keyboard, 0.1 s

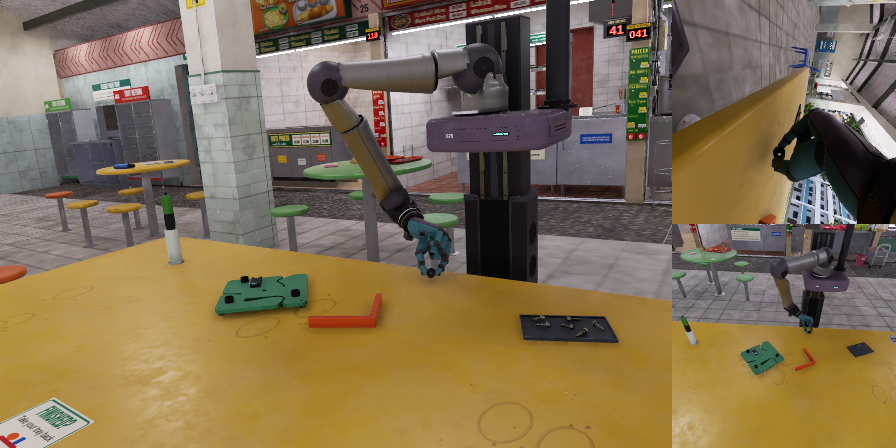R 193 393 1175, -24 62 -75, 95 0 -31, 8, tips 15 29 125, 16 60 126, 7 44 67, -10 41 60, -21 41 54. Base. Camera 421, -2 22 98, 100 8 0

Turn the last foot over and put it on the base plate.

> a4 r4 i1 e2 x8
